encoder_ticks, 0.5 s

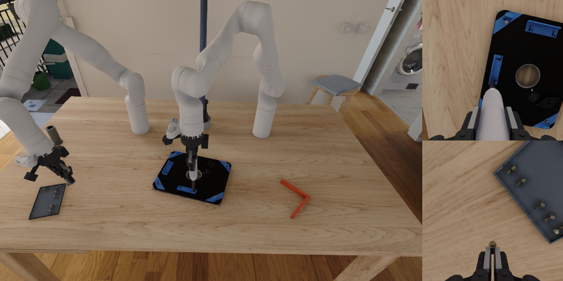R joints -38 40 -13 96 -7 50 6, 494 -486 90, 3 26 -97, -42 -87 -24, 3. L joints 40 38 2 73 -1 69 55, 489 -17 192, 0 1 -100, -100 6 0, 30. Camera 1072 28 783, -77 2 -64, 0 100 4
1621,2504,1895,3141,1971,2619,2121,3,2502,2486,2070,2877,2034,2836,2677,30

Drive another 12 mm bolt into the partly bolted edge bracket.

1558,2517,1781,3172,1966,2614,2329,0,2499,2486,2068,2890,2032,2820,2680,0
